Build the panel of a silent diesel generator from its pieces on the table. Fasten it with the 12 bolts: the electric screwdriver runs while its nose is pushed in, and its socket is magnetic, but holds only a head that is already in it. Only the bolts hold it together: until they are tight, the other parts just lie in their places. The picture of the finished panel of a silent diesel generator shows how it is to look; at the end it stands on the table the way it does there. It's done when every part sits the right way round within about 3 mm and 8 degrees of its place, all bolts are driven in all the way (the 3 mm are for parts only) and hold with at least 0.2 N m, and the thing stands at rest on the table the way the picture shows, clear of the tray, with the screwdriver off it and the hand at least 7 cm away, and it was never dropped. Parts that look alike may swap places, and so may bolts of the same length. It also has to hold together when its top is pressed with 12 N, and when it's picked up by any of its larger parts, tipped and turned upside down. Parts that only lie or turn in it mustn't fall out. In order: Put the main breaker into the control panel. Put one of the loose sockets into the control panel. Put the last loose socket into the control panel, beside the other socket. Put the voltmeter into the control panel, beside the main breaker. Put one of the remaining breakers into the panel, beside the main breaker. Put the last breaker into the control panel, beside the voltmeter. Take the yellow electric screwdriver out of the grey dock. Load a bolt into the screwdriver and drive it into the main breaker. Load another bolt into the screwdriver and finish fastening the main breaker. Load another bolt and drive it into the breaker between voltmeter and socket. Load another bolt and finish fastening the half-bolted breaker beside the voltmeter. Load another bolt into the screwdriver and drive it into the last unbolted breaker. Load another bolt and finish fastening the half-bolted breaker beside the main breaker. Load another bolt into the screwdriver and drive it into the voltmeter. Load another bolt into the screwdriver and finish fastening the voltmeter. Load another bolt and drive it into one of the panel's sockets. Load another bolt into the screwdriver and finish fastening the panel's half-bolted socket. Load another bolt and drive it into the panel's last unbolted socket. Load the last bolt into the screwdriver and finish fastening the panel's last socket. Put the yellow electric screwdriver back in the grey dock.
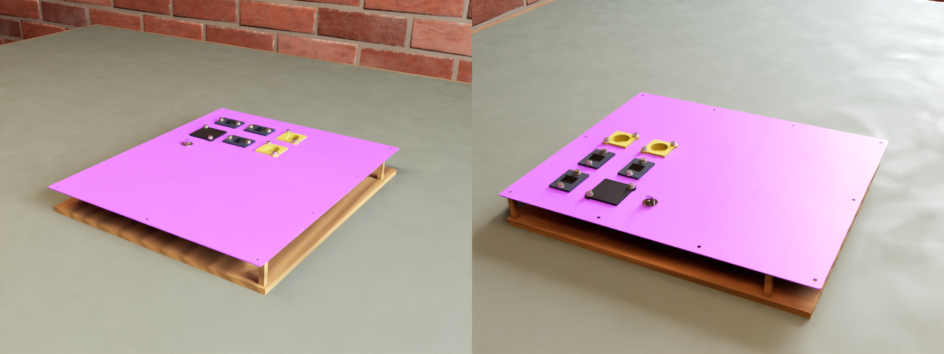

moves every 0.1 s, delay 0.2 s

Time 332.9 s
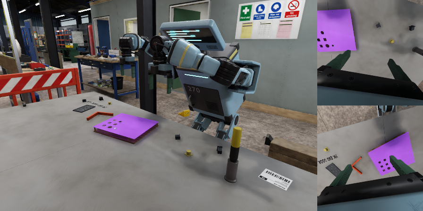C519 R449557575500600500570500429110e472506649 L502558479500600500570500428110e570532455

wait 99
B499497500
B498492500
B497486500
B496481500
B496477500
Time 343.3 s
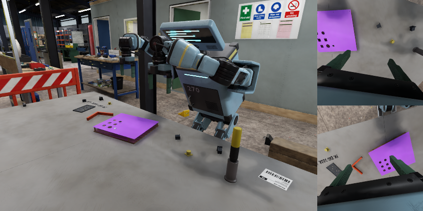C519 R448557577500600500570500429110e472506650 L501558480500600500570500428110e569532456

B495473500
B494470500
B493468500
B493466500
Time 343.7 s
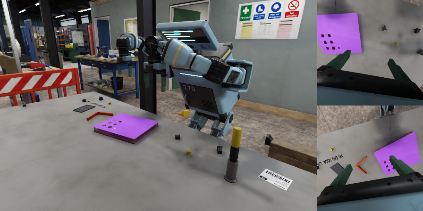C519 R442557586500600500570500429110e466506659 L495558489500600500570500428110e563532464

B493464500
B493464500
B493465500
B493466500
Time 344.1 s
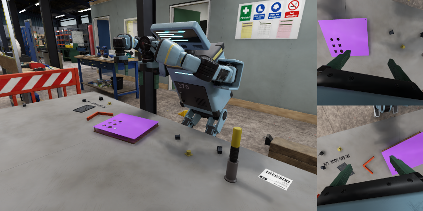C519 R433557600500600500570500429110e458506672 L486558503500600500570500428110e555532477

B493467500
B493469500
B494472500
B495477500
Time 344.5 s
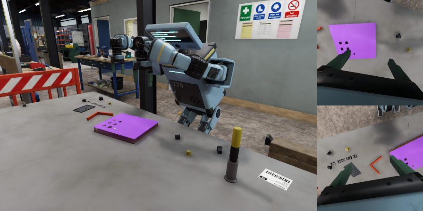C519 R425557613500600500570500429110e449506685 L478558516500600500570500428110e547532490

B496481500
B497486500
B498490500
hold
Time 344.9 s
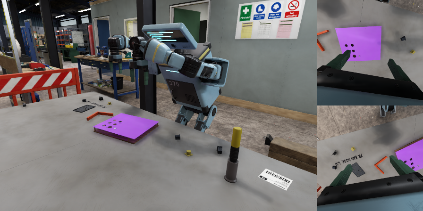C519 R420557621500600500570500429110e443506694 L473558524500600500570500428110e541531500

hold
hold
hold
hold
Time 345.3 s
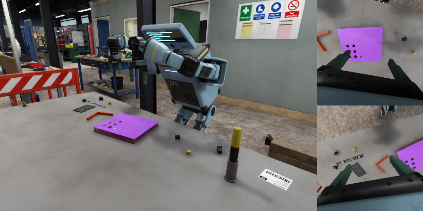C519 R418557623500600500570500429110e442506696 L472558526500600500570500428110e539531502

hold
hold
hold
hold
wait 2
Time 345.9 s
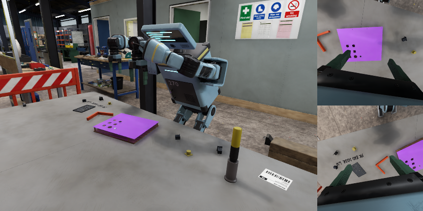C519 R419557623500600500570500429110e442506696 L472558526500600500570500428110e539532502

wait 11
L503502499500501501500
L506506497500502502500e512496492
L512512492499505503500e523493486
L520518487498507505500e533497480
L526525483498510507500
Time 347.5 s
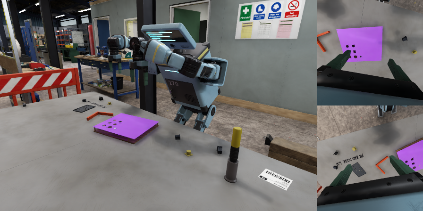C519 R418557623500600500570500429110e442506696 L473559525499600500569501427110e542531500

L530528481498512508460
L533532480497513507460
L534533480497514507460e551522481
Re500497500 L533532480497514507465
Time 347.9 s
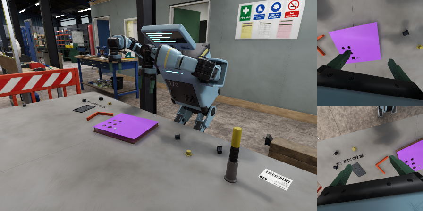C519 R419557623500600500570500429110e442507696 L484569518489599497557504418108e558535490

L533532479497514506500e553521490
Re500503500 L535533480497514505500
L533528481497514506500e555515499
L535533481498515506500
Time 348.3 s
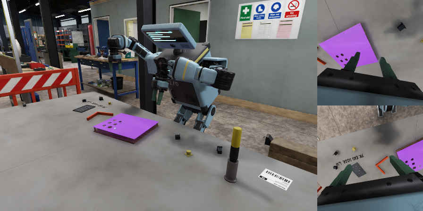C519 R419558623500600500570500429110e442506696 L497583510479598496540505409059e581546483

L534530480498515507500
L535533481498514507500
L534533482497514508500
L530530484497512508500
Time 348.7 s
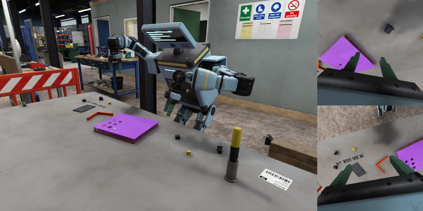C519 R419557623500600500570500429110e442506696 L514598501467594499515504401058e607552485

L525525486498511507500
L520520488499508505500
L514513492499505504500
L508507496499503502500
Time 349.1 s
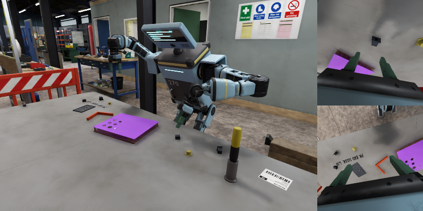C519 R419557623500600500570500429110e442506696 L527611493456590503496501400058e628555492

hold
hold
hold
hold
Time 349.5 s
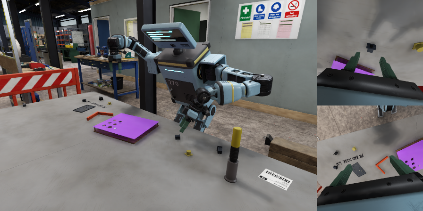C519 R419557623500600500570500429110e442506696 L531615491453588504491500400058e633554495

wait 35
L500496500
L499489499
L497479499
L497470500
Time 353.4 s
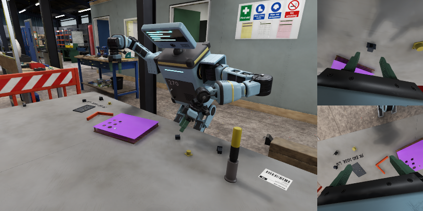C519 R418557623500600500570500429110e442506696 L531613491454588504491500400058e633554495

L497470501
L498477501
L498487500
L499496500
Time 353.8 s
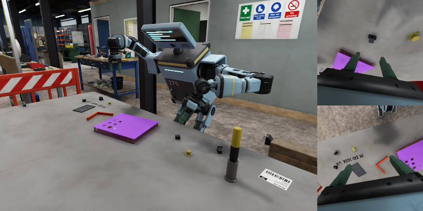C519 R418557623500600500570500429110e442505696 L530602491453588504491500400058e632552494

hold
hold
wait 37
L500502500
L501505499500500500503
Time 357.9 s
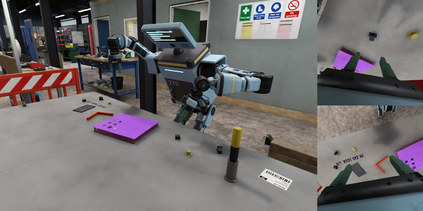C519 R419557623500600500570500429110e442506696 L529600491454588504491500400058e632551494

L501511500
L501517500500500500492
L502522501
L503525500500500500492
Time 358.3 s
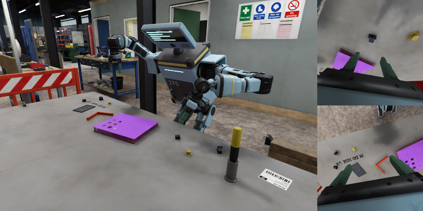C519 R419557623500600500570500429110e442506696 L530603491454588504491500400061e632552494

L503526500
L502526501500500501500
L501525501
L501524500
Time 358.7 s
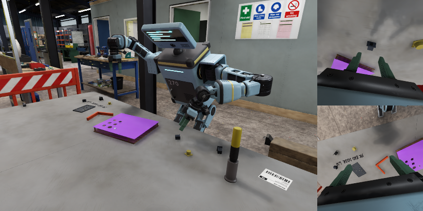C519 R419557623500600500570500429110e442506696 L531614491453588504491500400051e633554495

L501520500
L501517500500500500492
L501513500
L500510500
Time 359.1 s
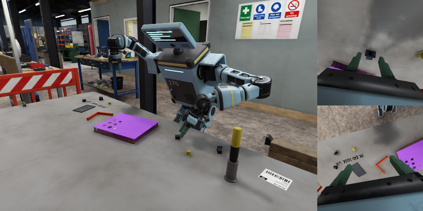C519 R418557623500600500570500429110e442506696 L531623491453588504491500400051e632557495

L500507500
L500504500
Le499497498
hold
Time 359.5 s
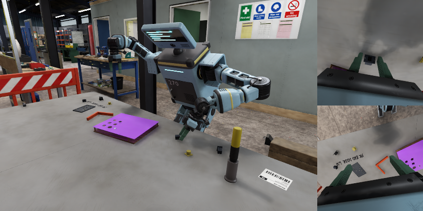C519 R418557623500600500570500429110e442506696 L531628491453588504491500400043e631558494

hold
hold
L500501500500500500460
L500501500500500500460
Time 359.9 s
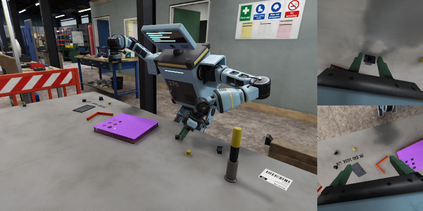C519 R419557623500600500570500429110e442507696 L531628491453588504491500400043e631557494

L500500500500500500464
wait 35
L500499500
L501495500
L501490500
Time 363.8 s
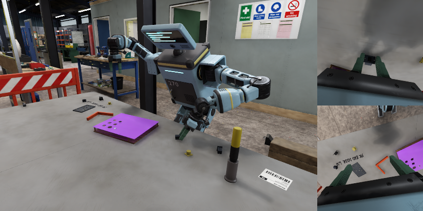C519 R418557623500600500570500429110e442506696 L531628491453588504491500400033e631557494

L500482500
L499475500
L497470500501499499500
L494469501503497499500
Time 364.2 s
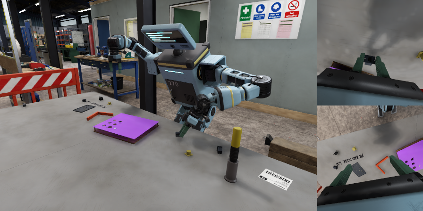C519 R419557623500600500570500429110e442506696 L531622491453588504491500400033e632556494

L486473504507493498500
L478482506511488497500
L467490508515483495500
L459496510518480494500
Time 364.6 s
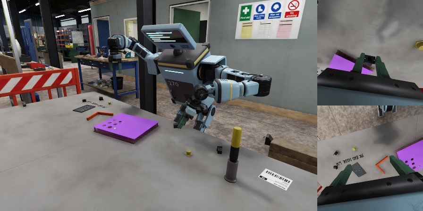C519 R419557623500600500570500429110e442506696 L527610492454589507499508400033e630554493

L456499513520477494500e451506484
L455500514521476494500
L455499514521476494500
L456499513521476494500
